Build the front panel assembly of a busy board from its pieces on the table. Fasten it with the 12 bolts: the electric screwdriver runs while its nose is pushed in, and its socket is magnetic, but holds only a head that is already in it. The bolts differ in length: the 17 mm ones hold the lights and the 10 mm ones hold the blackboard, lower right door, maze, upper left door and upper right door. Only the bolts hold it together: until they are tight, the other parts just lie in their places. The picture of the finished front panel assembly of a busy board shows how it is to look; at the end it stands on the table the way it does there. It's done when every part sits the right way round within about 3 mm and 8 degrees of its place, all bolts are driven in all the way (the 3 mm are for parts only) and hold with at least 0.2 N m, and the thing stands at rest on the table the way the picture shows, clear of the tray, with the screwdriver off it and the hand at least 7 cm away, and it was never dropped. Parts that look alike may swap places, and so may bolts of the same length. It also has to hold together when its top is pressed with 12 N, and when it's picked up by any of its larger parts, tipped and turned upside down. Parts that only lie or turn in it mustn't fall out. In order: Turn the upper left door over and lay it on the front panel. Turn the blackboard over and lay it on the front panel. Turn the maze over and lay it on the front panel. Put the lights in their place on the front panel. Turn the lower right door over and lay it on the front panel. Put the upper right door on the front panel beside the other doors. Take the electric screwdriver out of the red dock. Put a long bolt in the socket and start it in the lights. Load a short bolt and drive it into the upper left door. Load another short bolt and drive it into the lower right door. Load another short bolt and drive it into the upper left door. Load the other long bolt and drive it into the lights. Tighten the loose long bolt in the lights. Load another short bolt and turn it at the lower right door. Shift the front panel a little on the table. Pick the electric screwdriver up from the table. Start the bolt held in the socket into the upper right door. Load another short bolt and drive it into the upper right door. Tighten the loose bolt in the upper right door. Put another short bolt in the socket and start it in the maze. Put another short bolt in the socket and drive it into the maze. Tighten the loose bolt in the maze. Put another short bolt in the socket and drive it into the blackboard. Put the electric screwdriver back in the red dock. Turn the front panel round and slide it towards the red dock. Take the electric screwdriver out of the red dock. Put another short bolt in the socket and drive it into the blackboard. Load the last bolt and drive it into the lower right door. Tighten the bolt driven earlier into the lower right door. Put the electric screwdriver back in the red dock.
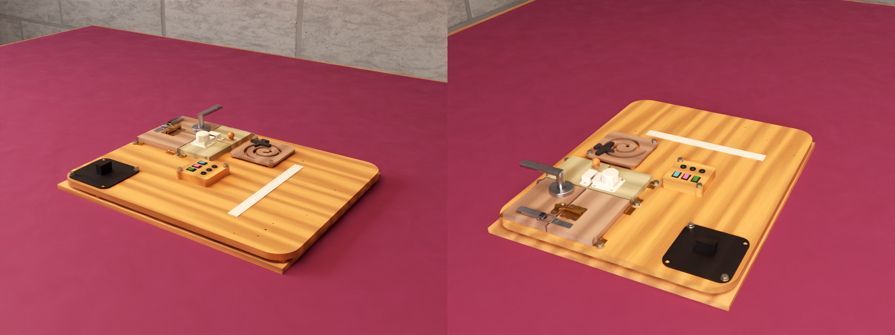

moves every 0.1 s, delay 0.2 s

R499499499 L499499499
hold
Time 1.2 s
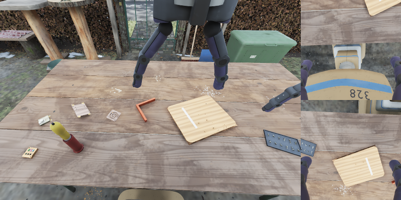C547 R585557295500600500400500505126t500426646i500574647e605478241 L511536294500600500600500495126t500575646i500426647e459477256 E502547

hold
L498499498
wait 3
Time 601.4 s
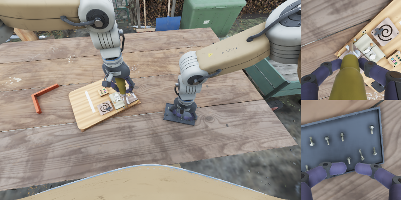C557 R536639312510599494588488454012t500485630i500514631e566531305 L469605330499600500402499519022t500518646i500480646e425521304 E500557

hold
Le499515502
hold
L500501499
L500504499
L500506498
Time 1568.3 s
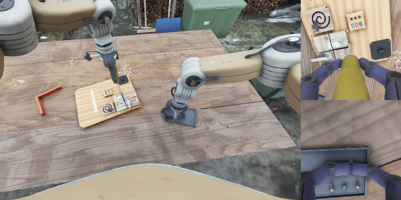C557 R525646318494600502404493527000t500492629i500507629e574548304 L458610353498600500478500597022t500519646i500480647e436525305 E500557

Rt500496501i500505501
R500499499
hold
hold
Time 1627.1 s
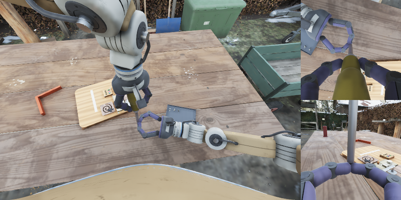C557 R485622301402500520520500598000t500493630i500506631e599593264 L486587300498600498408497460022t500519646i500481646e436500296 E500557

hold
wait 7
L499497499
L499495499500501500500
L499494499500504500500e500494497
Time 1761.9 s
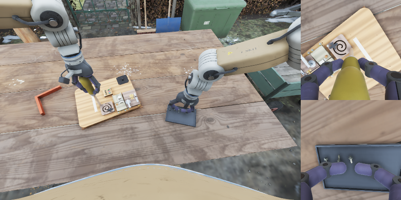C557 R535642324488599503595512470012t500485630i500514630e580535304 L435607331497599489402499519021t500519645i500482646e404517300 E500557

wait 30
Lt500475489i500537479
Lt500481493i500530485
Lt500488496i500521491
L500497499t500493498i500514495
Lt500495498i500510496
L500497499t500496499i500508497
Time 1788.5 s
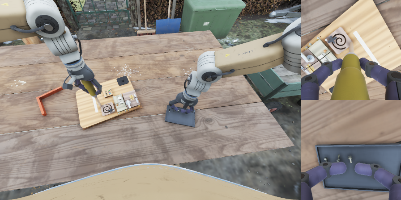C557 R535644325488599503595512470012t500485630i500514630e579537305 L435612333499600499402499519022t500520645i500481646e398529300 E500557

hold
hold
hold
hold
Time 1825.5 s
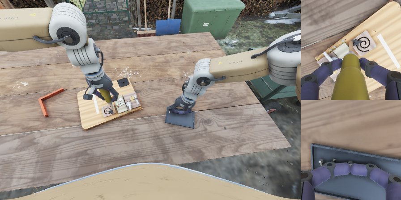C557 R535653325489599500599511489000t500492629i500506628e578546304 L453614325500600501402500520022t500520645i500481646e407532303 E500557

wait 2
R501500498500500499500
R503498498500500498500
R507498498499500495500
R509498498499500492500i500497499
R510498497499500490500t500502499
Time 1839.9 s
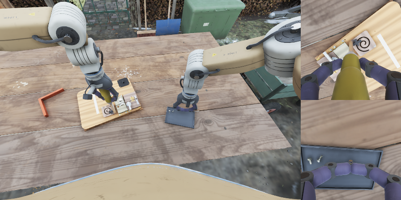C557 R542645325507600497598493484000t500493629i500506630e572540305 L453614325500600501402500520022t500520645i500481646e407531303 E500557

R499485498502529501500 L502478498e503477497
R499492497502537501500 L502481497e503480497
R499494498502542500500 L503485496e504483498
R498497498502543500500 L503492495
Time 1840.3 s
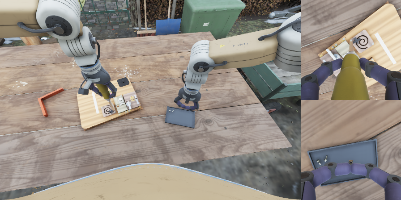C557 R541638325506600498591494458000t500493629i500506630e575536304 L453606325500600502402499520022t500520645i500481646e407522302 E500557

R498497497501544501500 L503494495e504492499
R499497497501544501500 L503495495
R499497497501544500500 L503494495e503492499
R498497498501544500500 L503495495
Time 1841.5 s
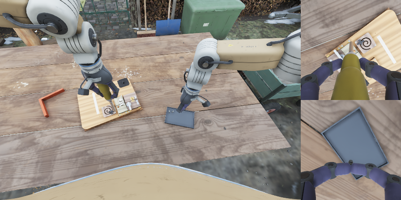C557 R539636324499600498421498438000t500493629i500506630e582543303 L457600320500600502402499520022t500520645i500481646e410511300 E500557

R497497497498544501500t500504497i500497499 L503494495e504492498
R498497497498544501500t500505497i500496499e502501499 L504494495
R499497498498544500500t500506496i500495498 L504495495
R499497498498544500500i500494498e502503499 L503495495
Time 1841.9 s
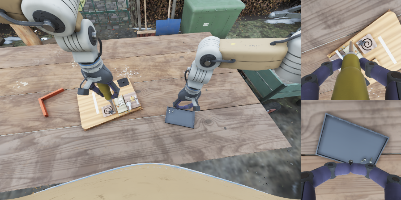C557 R538635324497600497400497499000t500492629i500506630e583544303 L458598319500600502402499520022t500520645i500481646e412509299 E500557

R498497497497543501500e502499500 L502495495
R498496497497543501500 L502494495
R498496498497544501500t500506495 L503494495
R497497497497540501500 L503495495
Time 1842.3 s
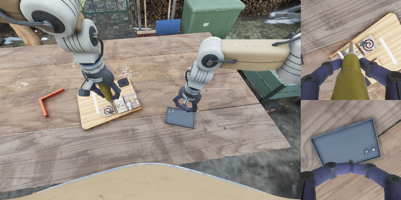C557 R537635323495600496415497553000t500493629i500506630e584544302 L459598317500600502402499520022t500520645i500481646e412508299 E500557

R494498496496534503500 L503495495
R490497494496526505500 L503494496
R487496493497519508500 L503494496
R484496492497512510500 L503495495
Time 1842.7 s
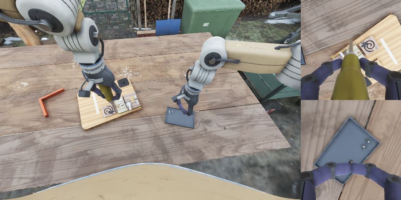C557 R535634322489599495464500593000t500493629i500506630e587547301 L460596316500600502402499520022t500520645i500481646e413507298 E500557

R482496492497508511500 L503496494
R482497492498507511500 L503495495
R482497491498506511500 L503495495e503496498
R482497491498506512500 L503495495
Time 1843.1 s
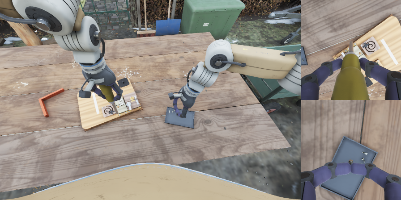C557 R528633319474596494481501598000t500493629i500506630e591551299 L462595314499600502402499520022t500520645i500481646e414506298 E500557

R482497491499506512500 L503494495
R483496492499505512500 L503494495
R483497492499505512500 L502495495
R484497492499505512500 L502495495
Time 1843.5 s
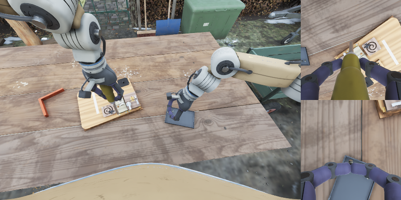C557 R519632316458591496490500600000t500493629i500506630e595556296 L463593313500600502402499520022t500520645i500481646e415504297 E500557

R484497492500505511500e510511491 L502495495
R485498492500505511500 L503495495
R485498492500505512500 L503494495
R485498492500505512500i500495498 L503494496
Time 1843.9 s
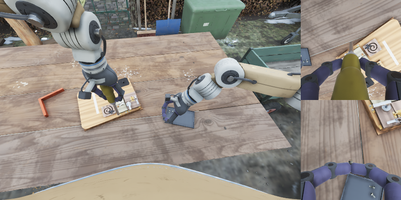C557 R513631313445583498497500600000t500493629i500506630e599562292 L464592311499600502402499520022t500520645i500481646e415503297 E500557

R486498492500504512500 L503495496
R486498493501504512500 L503495495
R486498493501504512500 L502495495
R487498493501504512500 L502495495
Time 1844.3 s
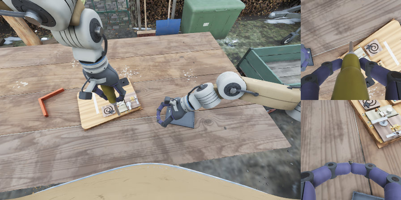C557 R506630311432573502504501600000t500493629i500506630e603568287 L465590310500600502402499520022t500520645i500481646e416502297 E500557

R487497493501504512500 L503495495
R486498493501503512500 L503495495
R487498493502503511500 L502495495
R488498494502503511500 L502495496
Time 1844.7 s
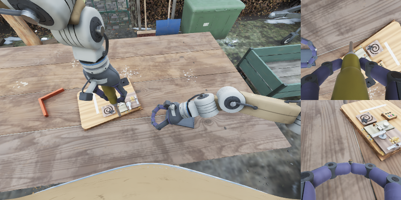C557 R499629308419558508510501599000t500493629i500506630e605575281 L467588308499600502402499520022t500520645i500481646e417501297 E500557

R490498494502503511500 L502494496
R489498494502502512500 L502494495
R489499494502502512500 L503495495
R490499494502502512500 L504496495
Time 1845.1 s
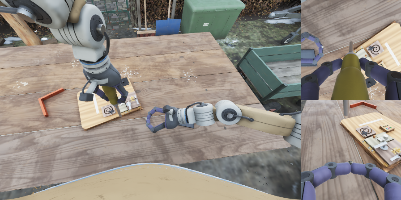C557 R494629306411544512514500599000t500493629i500506630e605582275 L468587307499600502402499520022t500520645i500481646e418500296 E500557

R491499495502502511500e494511489 L506496496
R491499495502502511500 L510497496
R492499496502502511500 L514499498
R494500497502501511500 L517500498
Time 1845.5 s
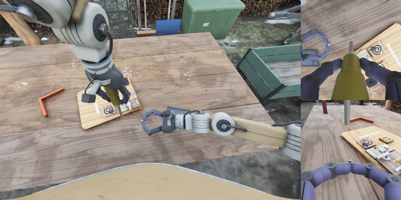C557 R489628304405528516516500599000t500493629i500506630e603588269 L470586305499600502402499520022t500520645i500481646e420499296 E500557

R495500497502501511500 L519500498
R495499496502501510500 L519501499
R494499496502501509500 L517503499
R494499497501501508500 L514505499
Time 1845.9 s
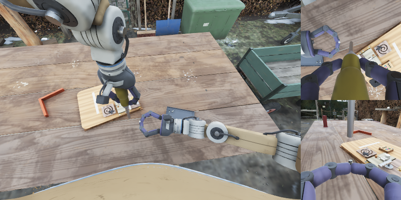C557 R486628303402512518518500598000t500493629i500506630e599593265 L478587305499600502402499520022t500520645i500481646e427500297 E500557

R496499498501501506500 L511506499
R498499498 L509506499
R499499499500500501500 L506504499
R499499499500500501500 L503502499
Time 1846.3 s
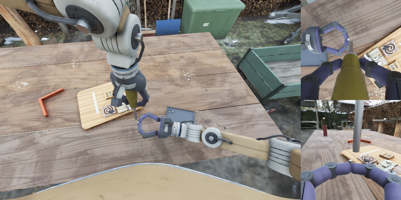C557 R484628303402501519519500598000t500493629i500506630e595596262 L484590305499600501402499520022t500520645i500481646e434502298 E500557

hold
hold
hold
hold
hold
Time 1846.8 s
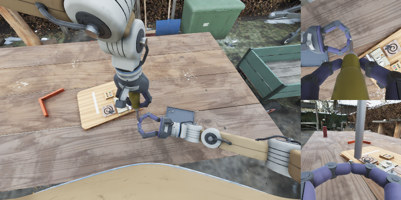C557 R484628303402500519519500598000t500493629i500506630e595597262 L486591305499600502402499520022t500520645i500481646e435503298 E500557

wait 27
L500498498501498500500
L499498496501492500500e501499499
L499499494500486500500
L499499494500484500500
L499500495500484500500e500500500
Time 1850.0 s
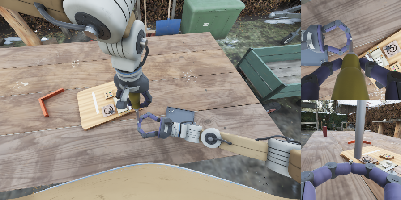C557 R484628303402500519519500598000t500493629i500506630e595597262 L486591305499600503401499515022t500520645i500481646e436503298 E500557

L499500496500483500500e501496498
L499499497500484500500e501495497
L499499499500484500500
L499499499500484500500
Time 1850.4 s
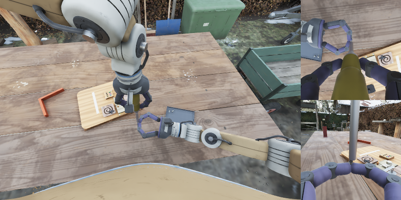C557 R484628303402500519519500598000t500493629i500506630e595597262 L486592303499600502401499490022t500520645i500481646e436502298 E500557

R499498499 L500499499500484499500
L500499498500487500500
L499499497500493500500
hold
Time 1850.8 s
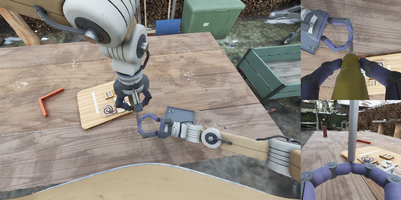C557 R484628303402500519519500598000t500493629i500506630e595597262 L486592303498600502406499466022t500520645i500481646e436503298 E500557

L498499498
L498498499
L498498500
L499499500
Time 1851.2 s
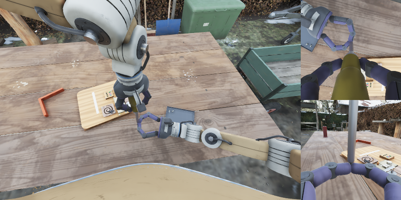C557 R484628302402500519519500598000t500493629i500506630e595597262 L485592302498600502408499460022t500520645i500481646e436503298 E500557

hold
L500498499
L501498499
L500499498
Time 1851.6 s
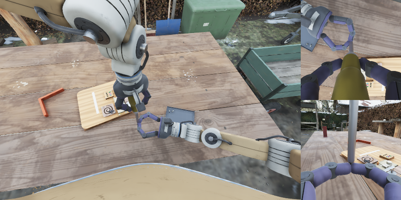C557 R484628303402500519519500598000t500493629i500506630e595597262 L485592303498600501408499461022t500520645i500481646e436503298 E500557

hold
L499499498
L498499498
L498499499
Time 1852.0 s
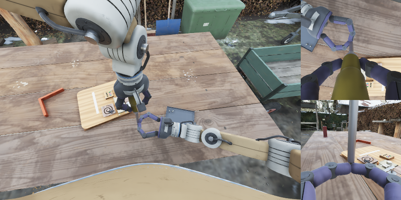C557 R484628303402500519519500598000t500493629i500506630e595597262 L485592302498600501408499461022t500520645i500481646e436503298 E500557

L499499500
L499499500
hold
L500499498
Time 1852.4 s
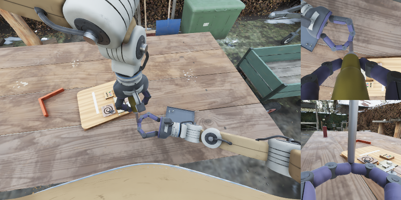C557 R484628303402500519519500598000t500493629i500506631e595597262 L485592302498600502408499461022t500520645i500481646e436503298 E500557

hold
hold
L499499499
hold
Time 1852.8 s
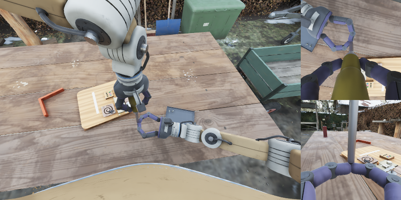C557 R484628303402500519519500598000t500493629i500506631e595597262 L485593302498600501408499461022t500520645i500481646e436503298 E500557

hold
L499499499500501500500
L499498499500507500500
L499498498500514500500e500495498
L499498498500517500500
L498499498500518500500
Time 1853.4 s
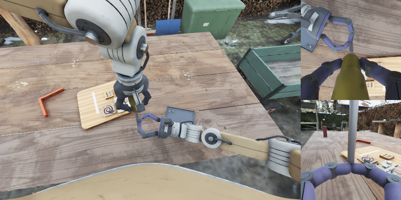C557 R484628303402500519519500598000t500493629i500506631e595597262 L485593303498600501407499464022t500520645i500481646e436503298 E500557

L499499499500518500500
L499498499500517500500
L499498499500518500500
L499498499500518500500
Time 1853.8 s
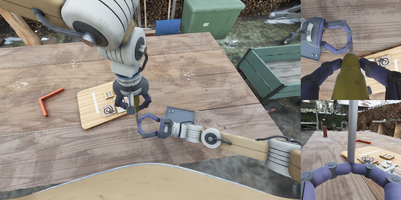C557 R484628303402500519519500598000t500493629i500506631e595597262 L485593302499600502400499490022t500520645i500481646e436502298 E500557

L499498498500518500500
L499498498500518500500
L499499499500517500500
L499499499500517500500e500496498
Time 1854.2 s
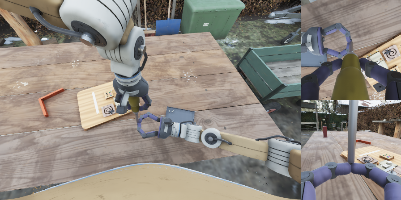C557 R484628303402500519519500598000t500493629i500506631e595597262 L485593302499600502402499518022t500520645i500481646e436501297 E500557

L499498499500518500500
L499498499500518500500
L499498499500518499500
L499498499501517500500
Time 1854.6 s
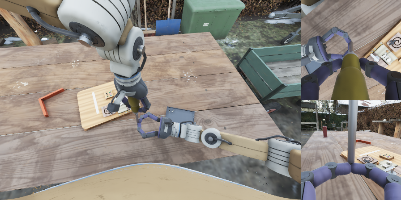C557 R484628303402500519519500598000t500493629i500506631e595597262 L485593302500600502410499543022t500520645i500481646e436500296 E500557

L499498499501517500500
L500498499500517500500
L500498499500518500500
L499499498500515500500
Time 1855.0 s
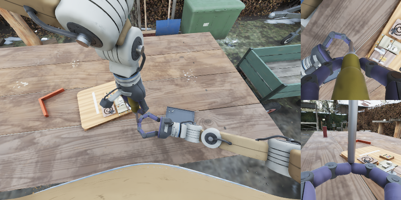C557 R484628303402500519519500598000t500493629i500506631e595597262 L485593302500600502422499563022t500520645i500481646e435499296 E500557

L499499498501502499500
L500498499501490499500
L500498499500483500500e502500500
L500498499500482500500
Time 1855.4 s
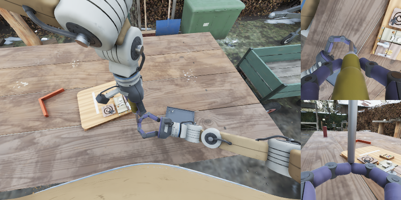C557 R484628303402500519519500598000t500493629i500506631e595597262 L485593302501600502438499578022t500520645i500481646e435499296 E500557

L500498499500482500500
L499499499500482500500
L499499500500482499500
L499498500500483499500
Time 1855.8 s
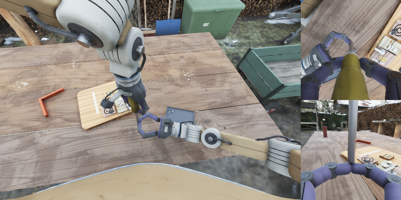C557 R484628303402500519519500598000t500493629i500506631e595597262 L485593302500600502421499561022t500520645i500481646e436499296 E500557

Ri500494497 L499497499500482500500
Rt500502500i500494496 L499498498501482500500
L499498498501482500500
Ri500493496 L499498499500483499500
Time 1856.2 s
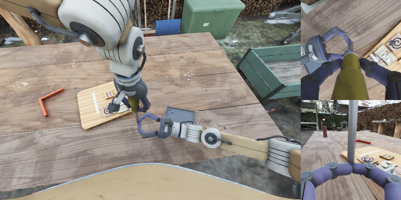C557 R484628303402500519519500598000t500494628i500506631e595597262 L485593303500600502406499535022t500520645i500481646e436501297 E500557

Rt500503499i500493496 L500498499500482499500
Rt500502499i500494497 L500498499501482500500e502500500
Ri500496498 L500498499501483500500
L500498499500483499500
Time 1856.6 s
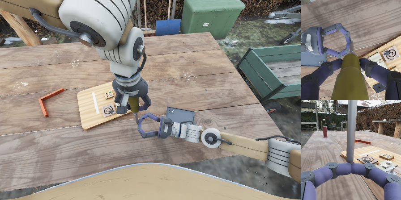C557 R484628303402500519519500598000t500494629i500505630e595597262 L485593302499600502400499508022t500520645i500481646e435502298 E500557

L500498500500482499500
L500498500501482500500
L500498499501482500500
L499498499501484499500
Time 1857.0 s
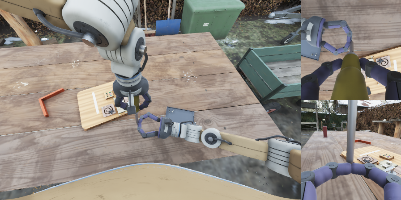C557 R484628303402500519519500598000t500495629i500505630e595597262 L485593303498600502402499482022t500520645i500481646e436503298 E500557

L499498499500490499500
hold
hold
L499497499
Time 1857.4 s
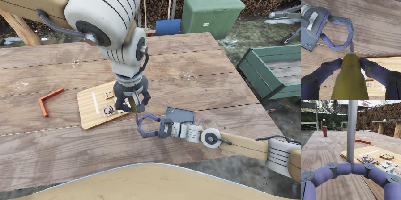C557 R484628303402500519519500598000t500495629i500505630e595597262 L485593302498600501408499461022t500520645i500481646e436504299 E500557

L499496499
hold
hold
hold
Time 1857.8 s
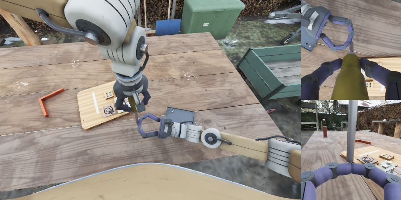C557 R484628303402500519519500598000t500495629i500505630e595597262 L485593303498600501408498460022t500520645i500481646e436504299 E500557

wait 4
L500498499
hold
L500499499
hold
